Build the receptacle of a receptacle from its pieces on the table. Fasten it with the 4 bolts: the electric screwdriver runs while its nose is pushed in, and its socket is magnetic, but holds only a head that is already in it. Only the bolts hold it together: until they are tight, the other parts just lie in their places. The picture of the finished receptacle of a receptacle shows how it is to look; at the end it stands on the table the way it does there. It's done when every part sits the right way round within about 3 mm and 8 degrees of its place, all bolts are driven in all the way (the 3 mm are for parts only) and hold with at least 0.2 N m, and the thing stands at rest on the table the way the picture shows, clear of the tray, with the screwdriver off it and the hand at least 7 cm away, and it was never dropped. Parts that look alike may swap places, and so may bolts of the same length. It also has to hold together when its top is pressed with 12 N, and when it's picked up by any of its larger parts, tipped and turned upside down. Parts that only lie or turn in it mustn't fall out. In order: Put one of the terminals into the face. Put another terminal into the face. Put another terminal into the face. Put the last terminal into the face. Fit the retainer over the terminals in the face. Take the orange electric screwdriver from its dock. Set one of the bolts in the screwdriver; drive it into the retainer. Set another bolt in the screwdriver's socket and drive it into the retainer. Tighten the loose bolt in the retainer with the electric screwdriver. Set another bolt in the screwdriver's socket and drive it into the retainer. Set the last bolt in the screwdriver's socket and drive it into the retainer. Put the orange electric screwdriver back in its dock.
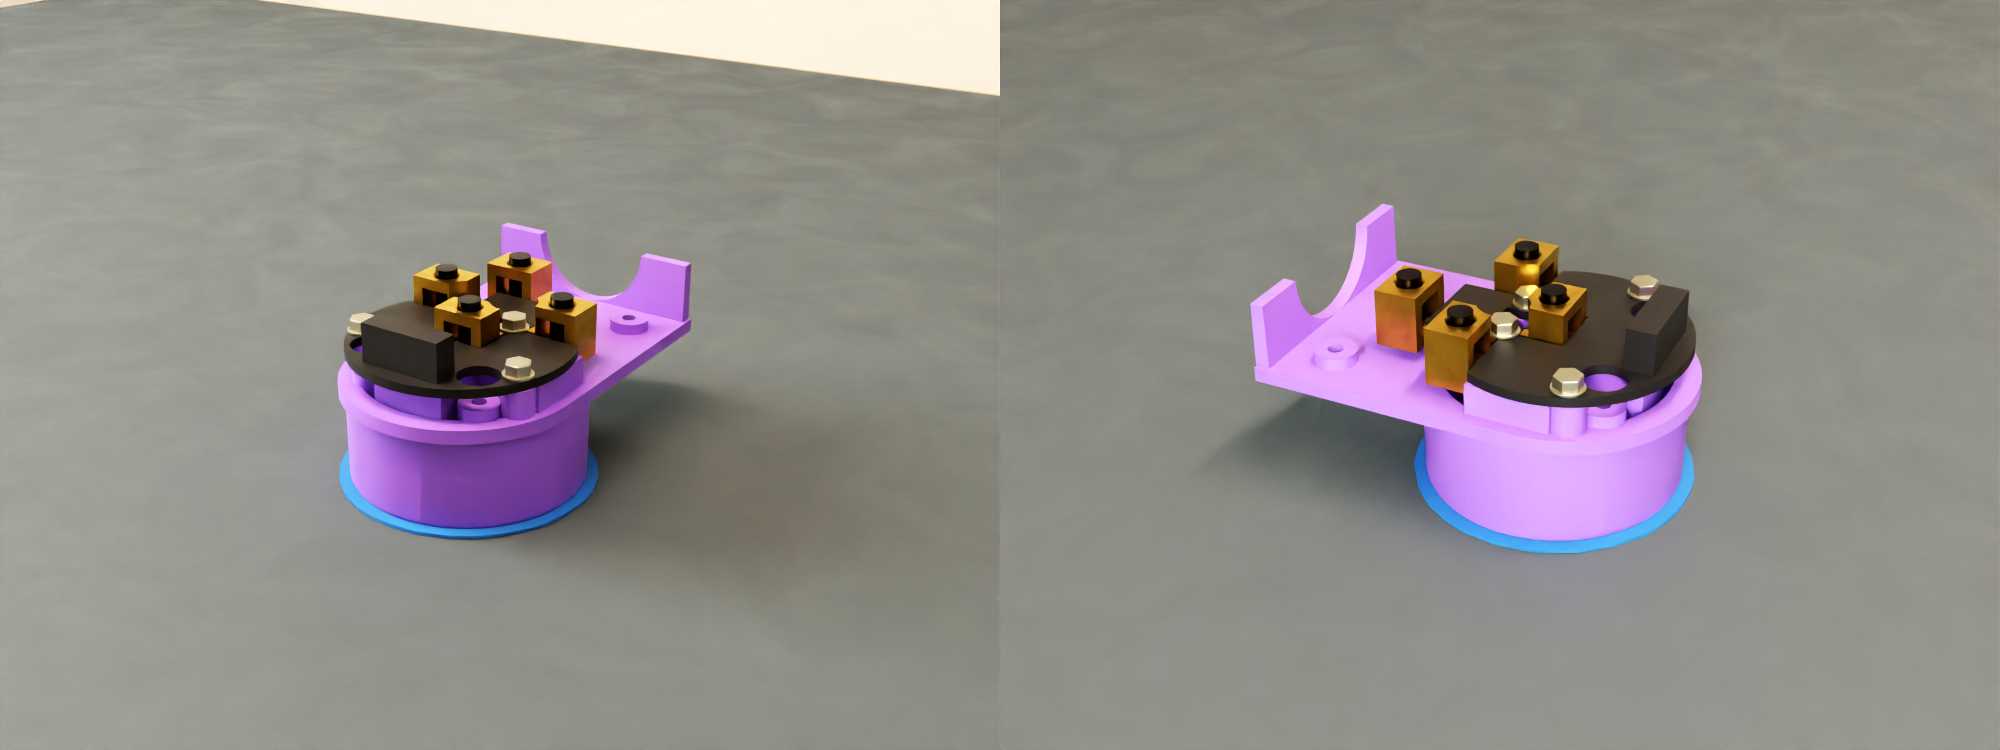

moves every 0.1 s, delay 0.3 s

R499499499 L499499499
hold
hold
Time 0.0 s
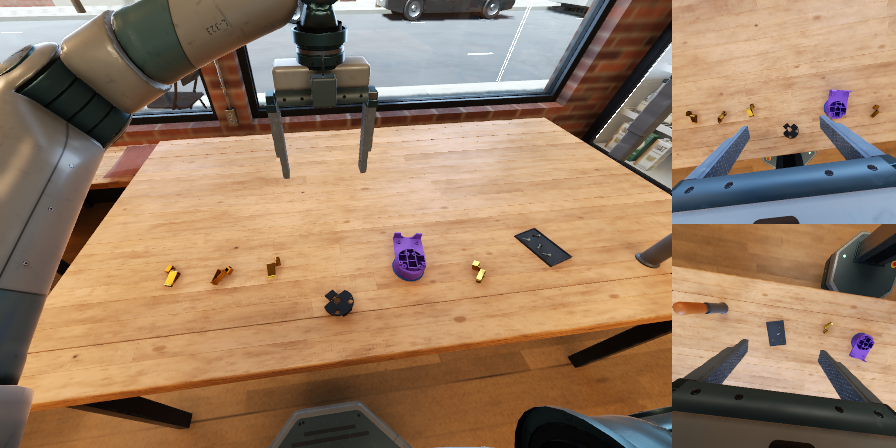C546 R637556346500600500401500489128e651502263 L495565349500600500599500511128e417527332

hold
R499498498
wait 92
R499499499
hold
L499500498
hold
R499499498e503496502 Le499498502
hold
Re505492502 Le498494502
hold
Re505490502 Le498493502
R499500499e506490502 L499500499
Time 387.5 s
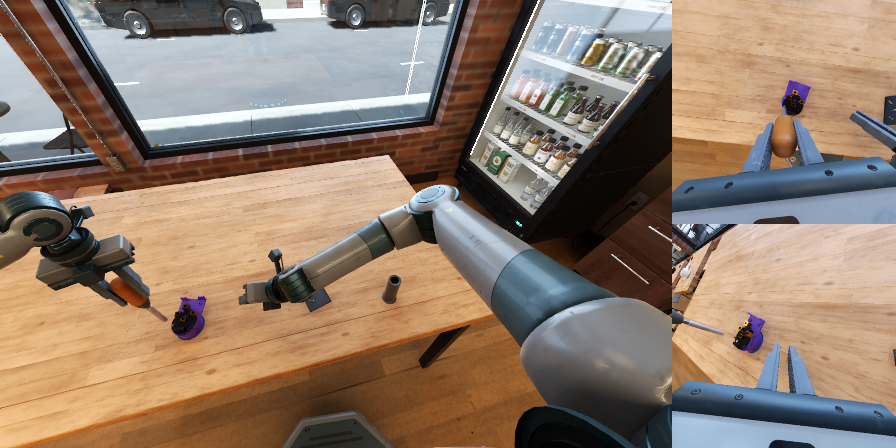C546 R435671339435573520575558532015e554588343 L382635323500600501588500548035e337574250

R556502517474541478500
R555502517478542477500
R555503517482543476500e491485502
R550503515485540477500
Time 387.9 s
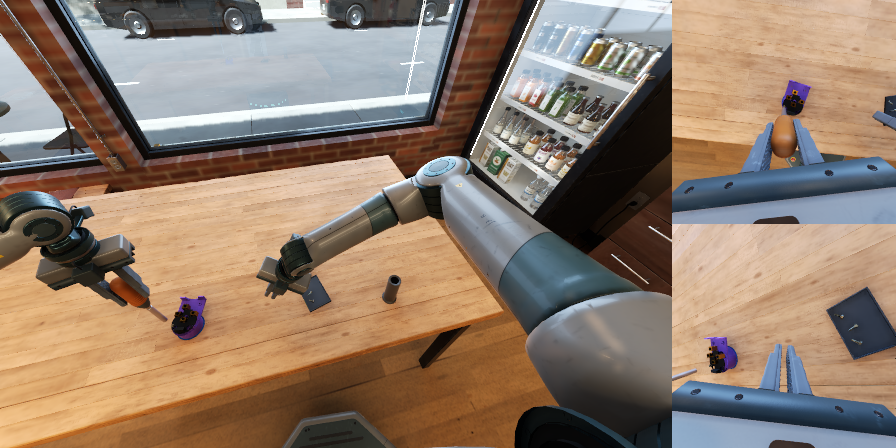C546 R453673345460591513588542478010e555574347 L382635323500600501588500548035e337574250

R543502513489534480500
R531500510493525485500
R520499506496516490500
R511499503
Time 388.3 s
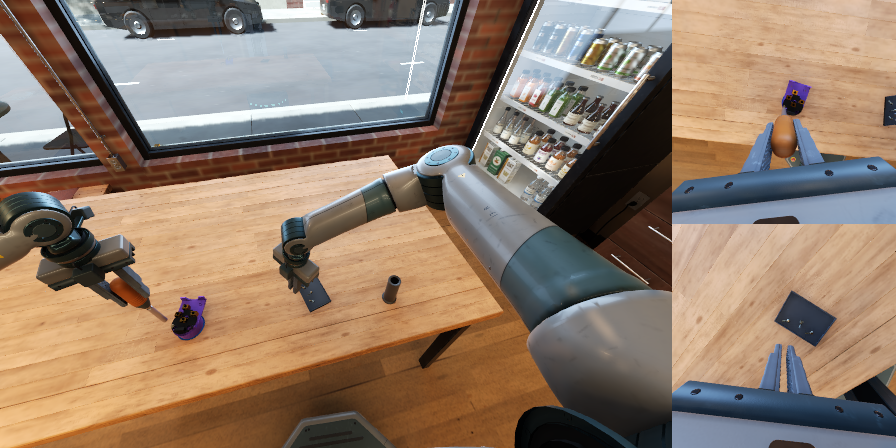C546 R470674350488599504574511433010e554569348 L382636323500600501588500548035e337574250

hold
R502499500500501499500
R501499499
hold
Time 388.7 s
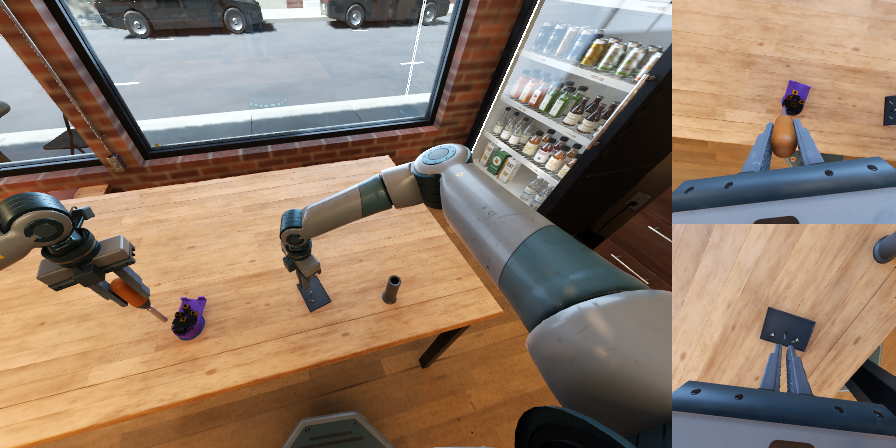C546 R477674352500600500561500421010e553568348 L382636323500600501588500548035e337574250

hold
hold
hold
hold
hold
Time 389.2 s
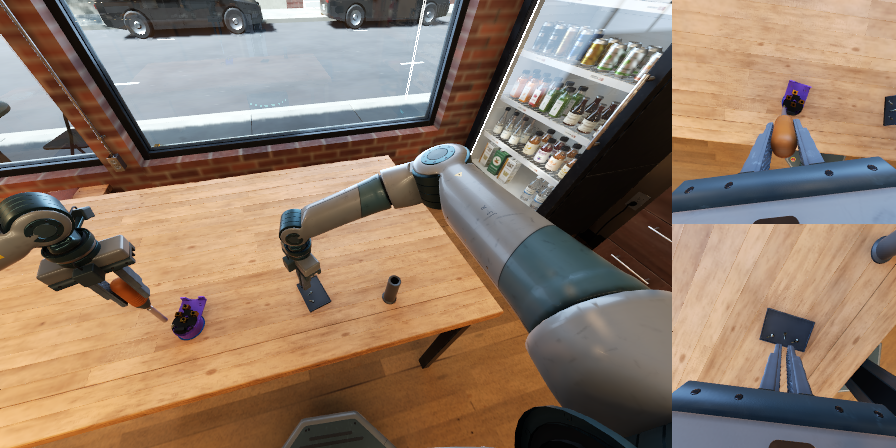C546 R477674352500600500560500420010e552568348 L382636323500600501588500548035e337574250

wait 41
R501504499498500503500
R500511499495500508500
R501521499491500513500
R501528500488500516500
R502531500489499514500e524535492
R502528500493499510500
R501520499
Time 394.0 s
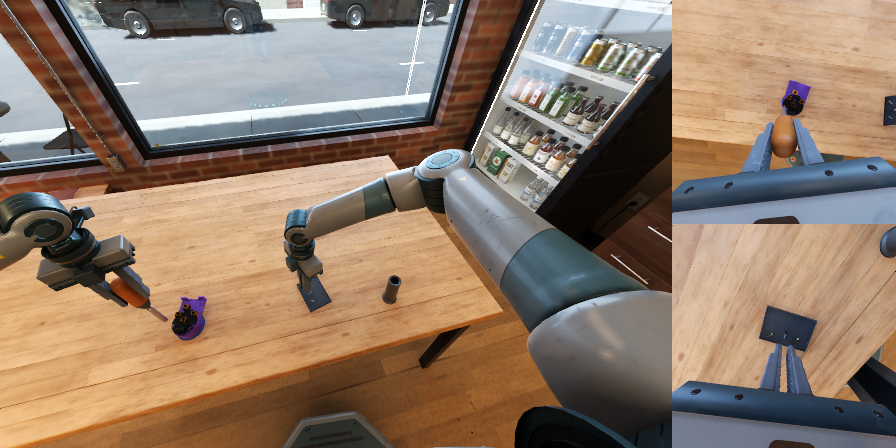C546 R477677352494600495561500420010e557572348 L382636323500600501588500548035e338574250

R500512498
hold
hold
hold
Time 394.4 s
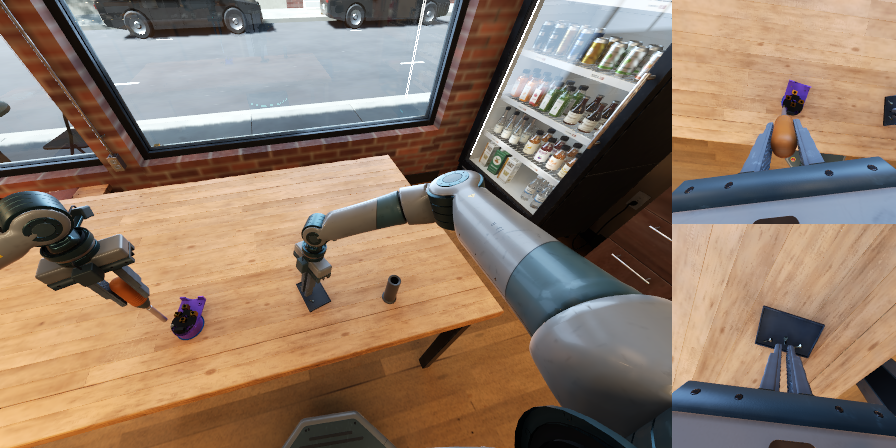C546 R477686352482597485561500421010e562581345 L382635323500600501588500548035e337573250

hold
hold
hold
hold
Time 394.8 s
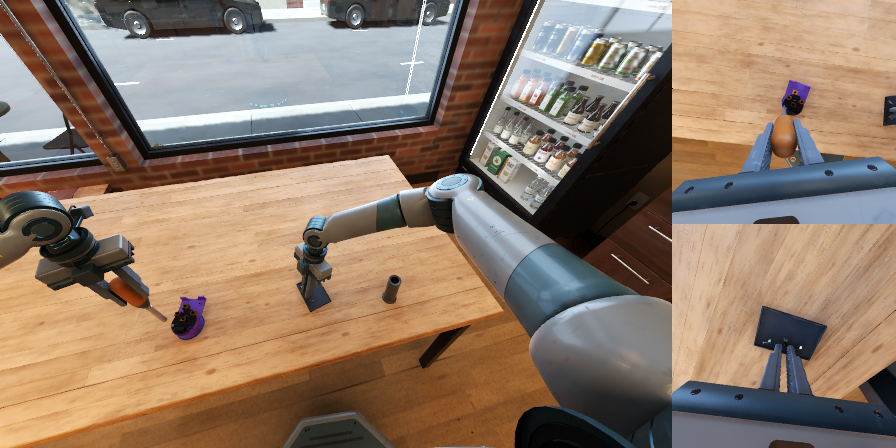C546 R476688352481597485561500421010e563582345 L382635323500600501588500548035e337573250

hold
R501500499
R501502499
R501503499
R501503499
R501503499
R501503499
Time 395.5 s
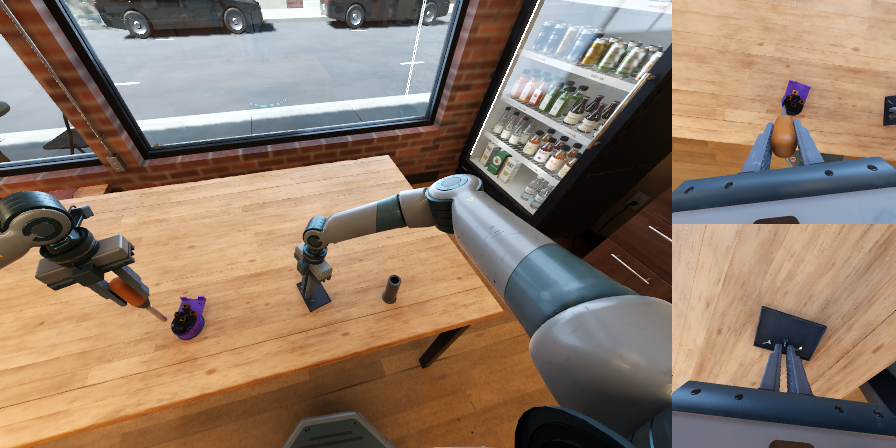C546 R476688352481597485561500421010e563582345 L382635323500600501588500548035e337573250

R501503499
hold
hold
R501499499
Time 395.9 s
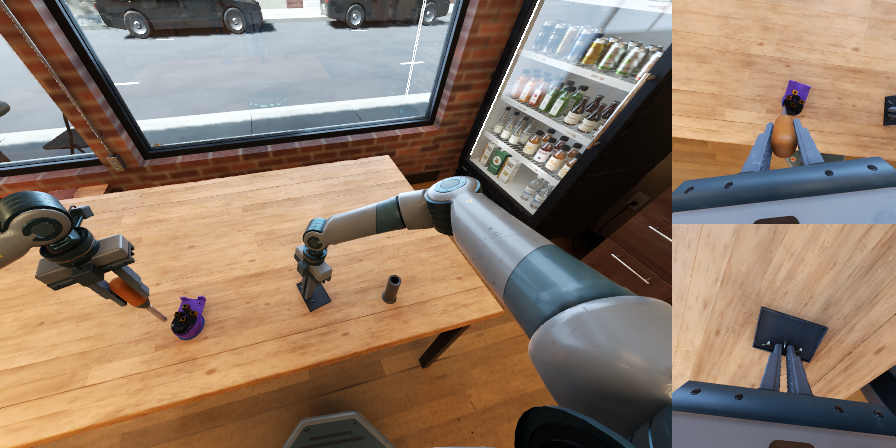C546 R476690352481597485561500421010e562583344 L382635323500600501588500548035e337573250

hold
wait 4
R501499499500501500503
R502499499500501500503
R502499500500500500495
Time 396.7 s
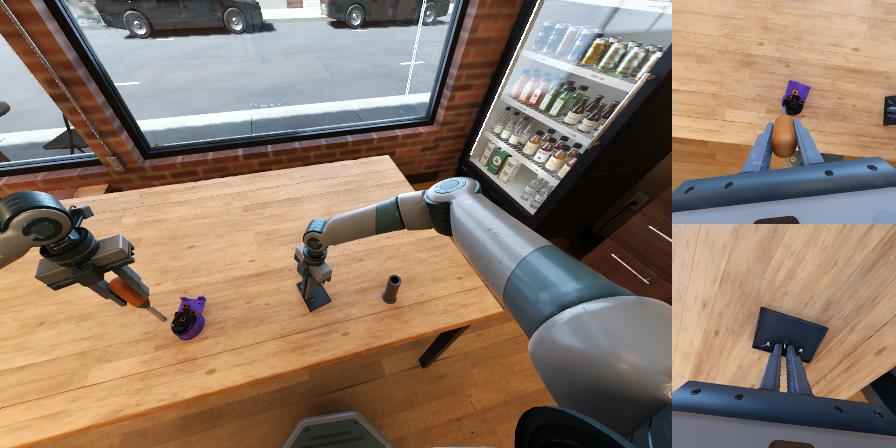C546 R476690352481597485561500421010e562584344 L382635323500600501588500548035e337573250

R503499501
R504499502
R506499503
R507499504
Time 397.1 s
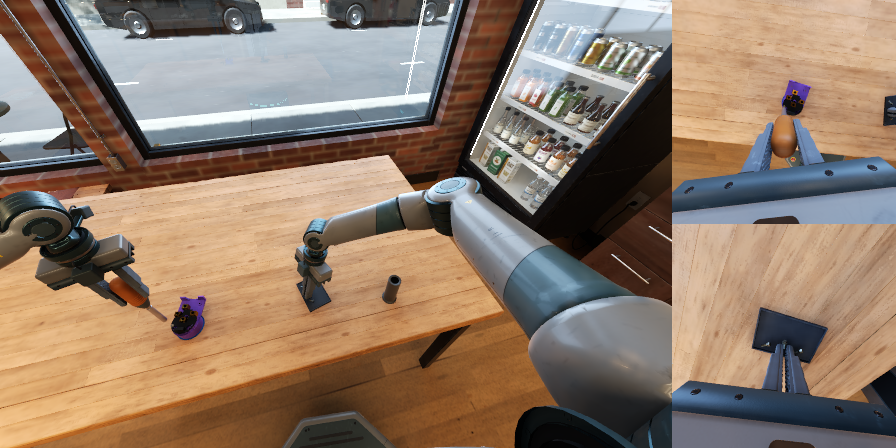C546 R477690352481597485561500421006e562584344 L382635323500600501588500548035e337573250

R507499504503500496500
R505500503506500492500
R503501501510500488500
R501502499512500486500
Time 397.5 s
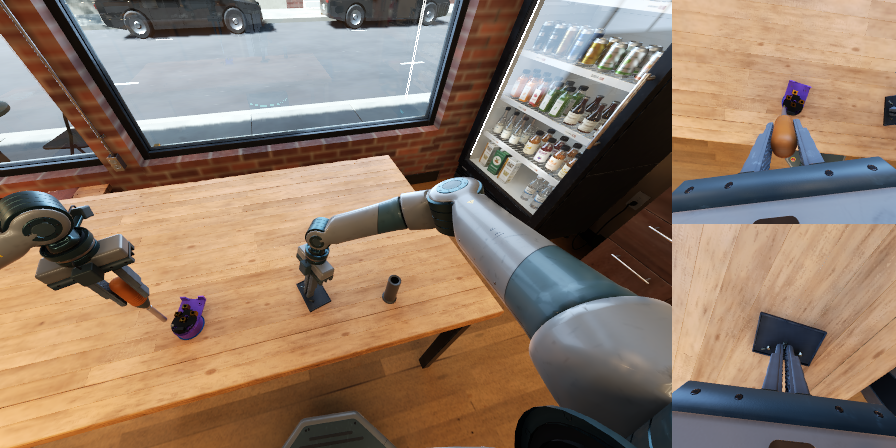C546 R478690354481597485561500421006e563584344 L382635323500600501588500548035e337573250

R502502499510500487500
R501501500507500491500
hold
R502500499502500498500
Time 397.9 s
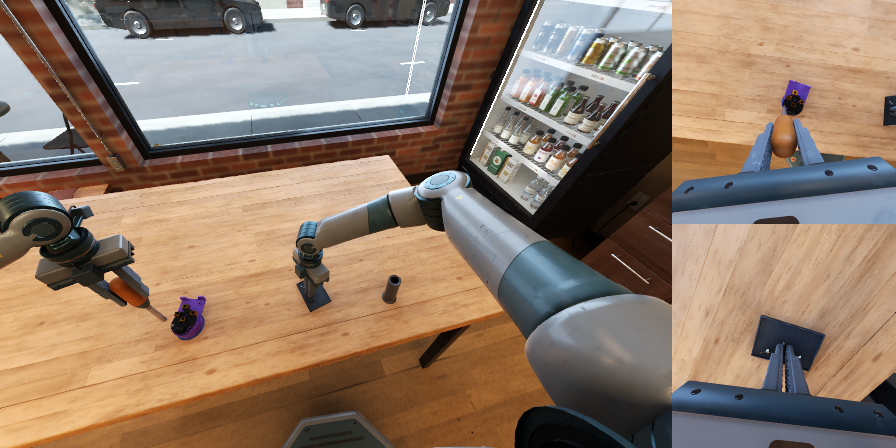C546 R479691354494600495561500421006e557581345 L382635323500600501588500548035e337573250

hold
R501499499
hold
R501499499500500500495
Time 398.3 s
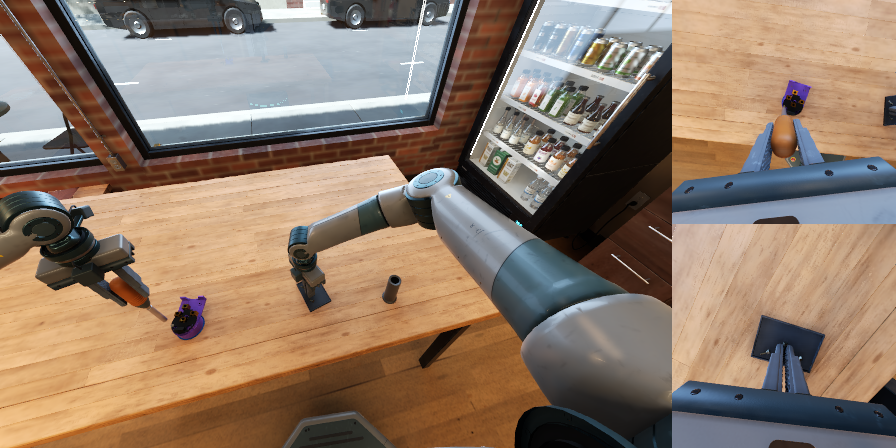C546 R479691354500600500561500421006e552580345 L382635323500600501588500548035e337573250

hold
hold
hold
hold
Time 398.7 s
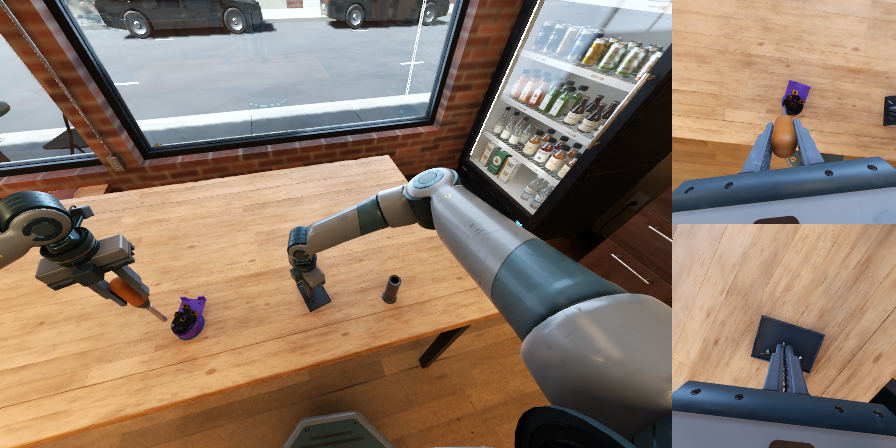C546 R479691354500600500561500421003e551579345 L382635323500600501588500548035e337573250

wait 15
R501497499 L505497498
R501493499e498494501 L511495498
R500486499 L523493498
R498477499501498502500 L536490498
R494472496502494504500 L549488497
R487472493503486509500 L558487497
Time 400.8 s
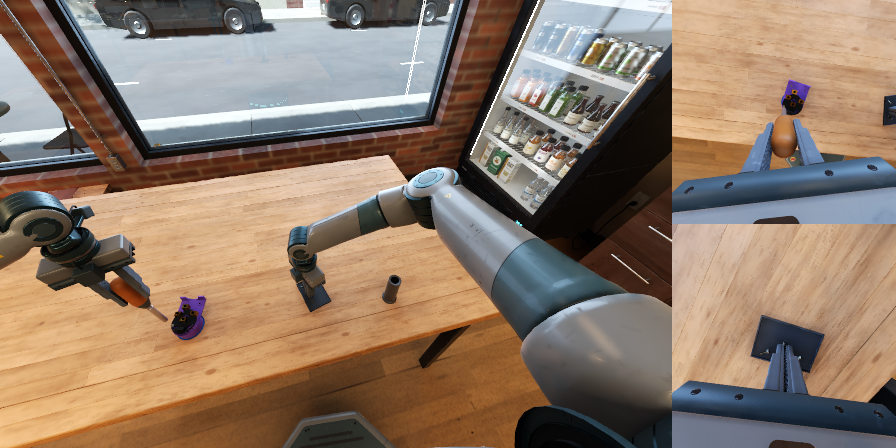C546 R479691354500600500561500421003e552579345 L383635323500600501588500548035e337574251

R477477488506477514500 L559487497e518516544
R466484483510468519500e512495502 L553488498e517508542
R458488479515463522500 L539490498
R453490477518460523500 L525492498
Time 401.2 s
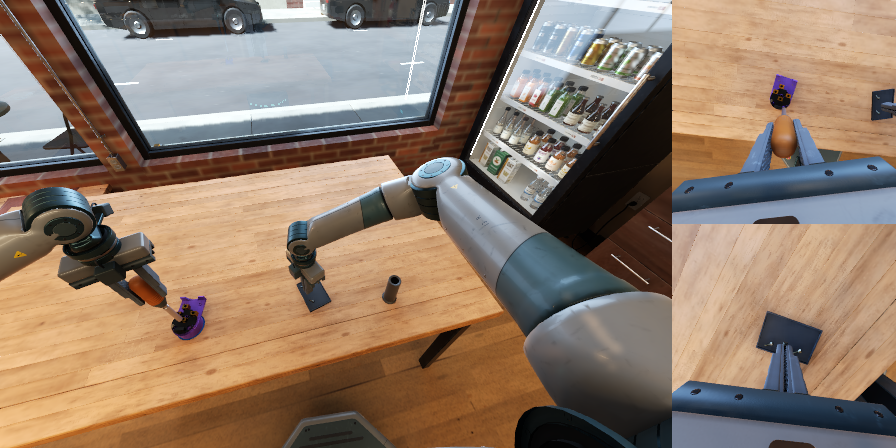C546 R477684354496600502565504425003e554574347 L396633322499600502588500548035e341578259

R452491475522459523500 L513495498
R452492474525459523500
R454492474528461523500
R454492475531463522500
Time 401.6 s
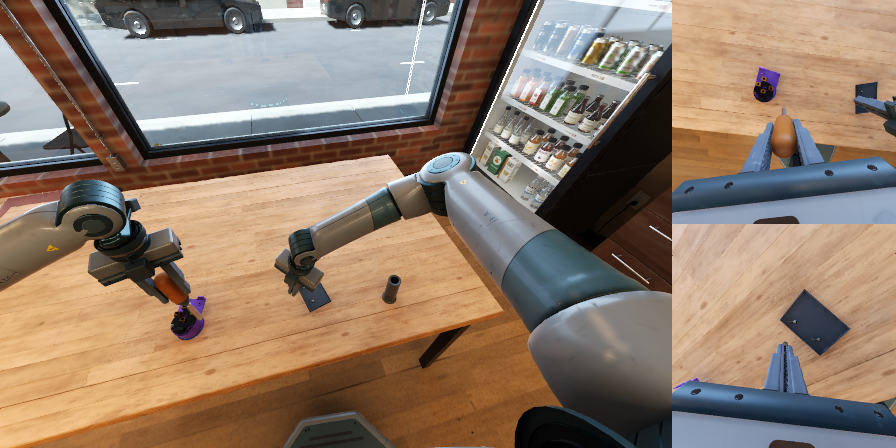C546 R465679348473596510585529456003e557573347 L410629322499600502588500548035e345580270

R455492476534465521500
R453492477538467520500
R453492477540470520500
R453492477543473519500
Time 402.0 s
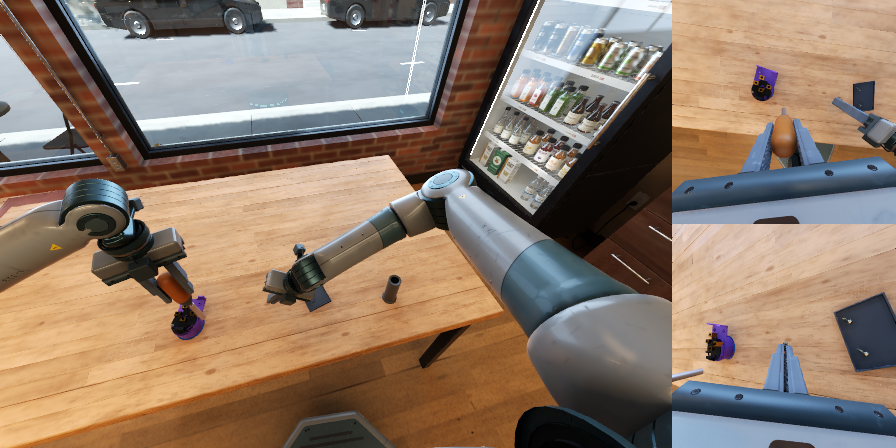C546 R449677341445581518583555509003e560582345 L411629322500600501588499548035e346580271

R454493476544477519500
R454494476545480518500
R456495476545484517500
R459494478543488515500
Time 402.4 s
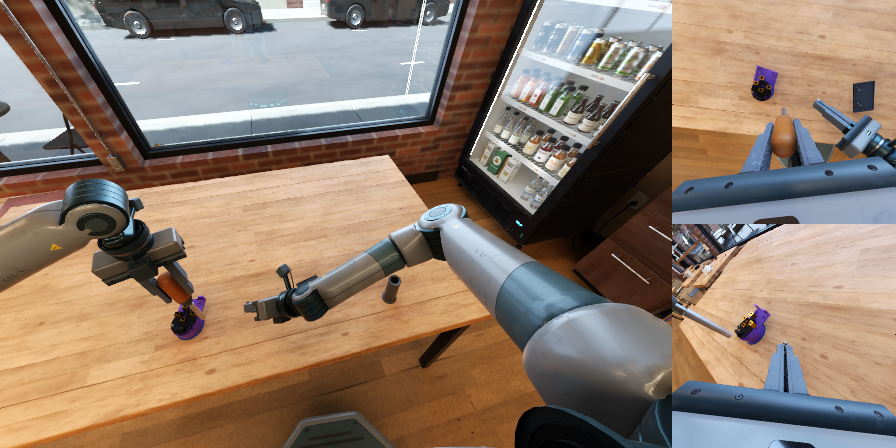C546 R433675334422558524559555560003e560600338 L411629322500600501588499548035e346580271

R464495481538491513500
R473495485530494511500
R482497489521496508500
R491498494
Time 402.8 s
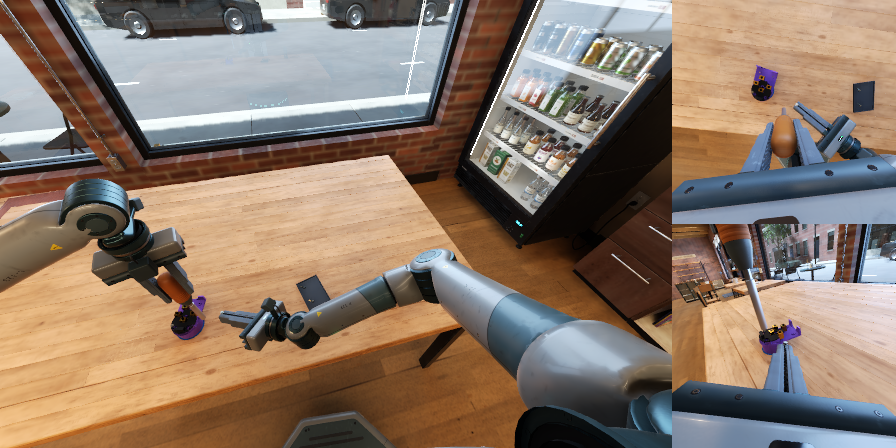C546 R418673327408529528535525590003e557621323 L411629322500600501588500548035e346580271

hold
hold
hold
hold
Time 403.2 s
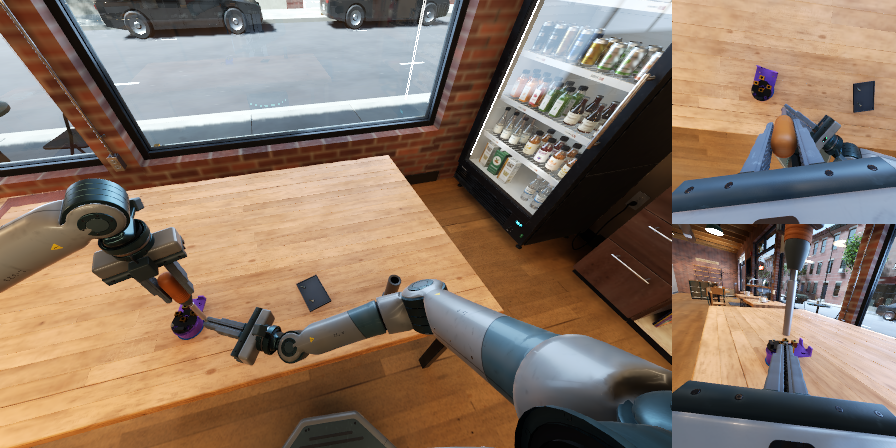C546 R410672323405512528528501596003e553631313 L412629322500600501588499548035e346580272

hold
R501499499501500500500
hold
hold
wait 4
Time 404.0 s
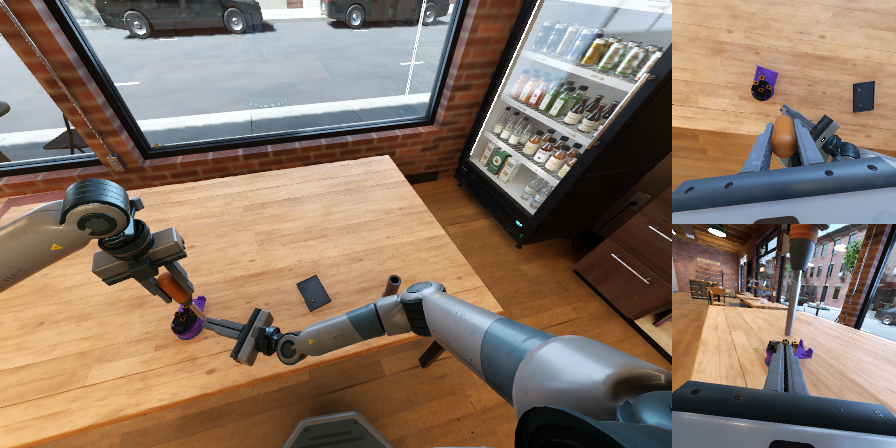C546 R410672323405511528528500596003e552631313 L411629322500600501588500548035e346580272

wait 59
L501500499
L499502498
L499505498
L499508498
L501510499
R501498499 L501510499
L502510499
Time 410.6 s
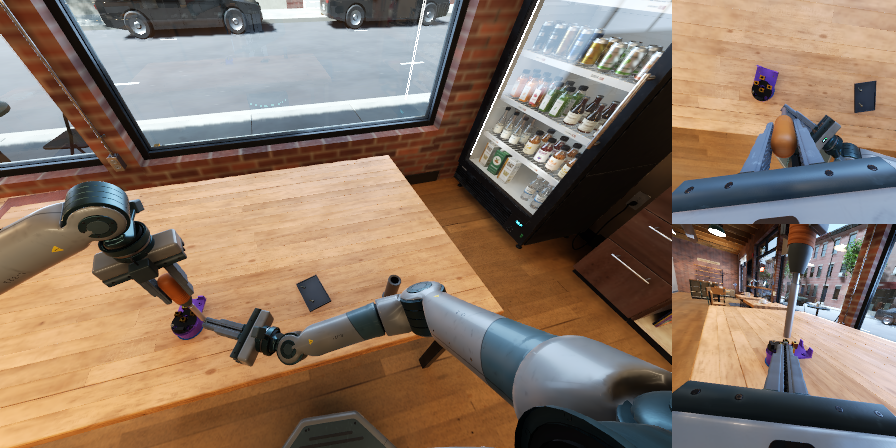C546 R410672323405511528528500596003e552631313 L411630322500600501588500548035e346581271

L501510499
L501507499
L501502499
hold
